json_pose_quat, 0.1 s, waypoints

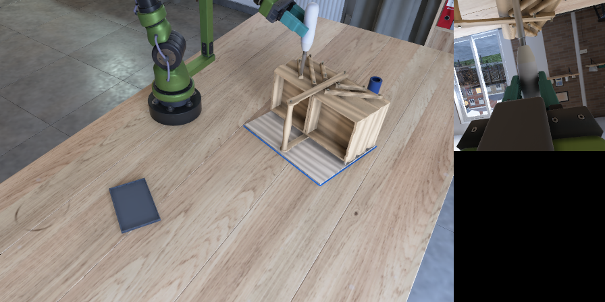R 340 159 1078, 91 0 -41, 1 100 1, 33. Camera 708 -728 1533, -41 59 -69, 82 57 1
{"arm": {"position": [0.340, 0.159, 1.078], "rotation": [0.544, 0.007, 0.839, 0.004], "gripper": 0.033}}

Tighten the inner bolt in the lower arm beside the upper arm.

{"arm": {"position": [0.342, 0.163, 1.079], "rotation": [0.545, 0.007, 0.839, -0.005], "gripper": 0.000}}
